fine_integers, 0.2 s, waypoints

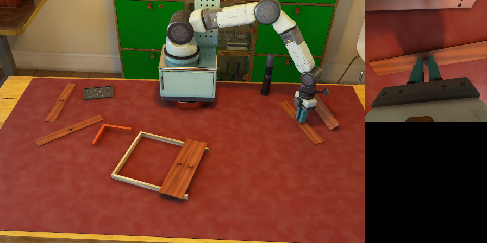R 156 518 25, 0 0 -100, 93 38 0, 17. Camera 1525 58 1129, -77 -4 -64, -5 100 -1
15611,51778,2467,17540,26050,53,1685

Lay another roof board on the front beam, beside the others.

15610,51776,1967,17549,26050,72,1685
